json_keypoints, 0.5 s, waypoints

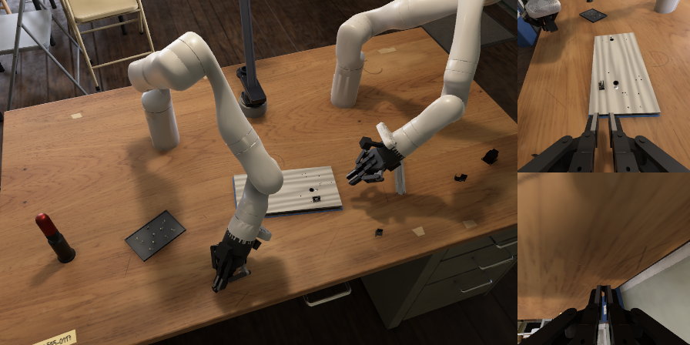R 638 -289 50, 34 -50 -80, 88 47 8, 6. L 469 163 100, -8 -69 -72, -98 20 -9, 14. Camera 1155 -357 1109, -60 20 -77, 31 95 0
{"right": {"points": [597.5, -228.7, 145.6, 626.4, -294.6, 48.7, 649.1, -282.5, 50.6]}, "left": {"points": [478.5, 246.1, 185.4, 452.7, 166.2, 98.0, 485.9, 159.3, 101.1]}}

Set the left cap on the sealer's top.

{"right": {"points": [574.0, -212.3, 180.5, 604.4, -272.8, 80.9, 622.9, -272.8, 88.6]}, "left": {"points": [499.5, 393.8, 217.0, 480.8, 354.3, 104.3, 506.8, 341.8, 108.1]}}
